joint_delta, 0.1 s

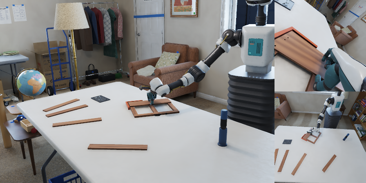R joints 26 33 51 -11 -96 111, 355 -635 15, -7 -9 -99, -63 -77 12, 29, tips 16 17 107, 16 78 107, 6 43 74, -10 40 66, -21 39 60. Torso joints 345. Base. Camera 1873 515 692, -73 -61 -29, -63 77 -4

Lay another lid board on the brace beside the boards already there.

R500498507498493500499t500500500i500499500m500500500r499500500l500500500 B500500500
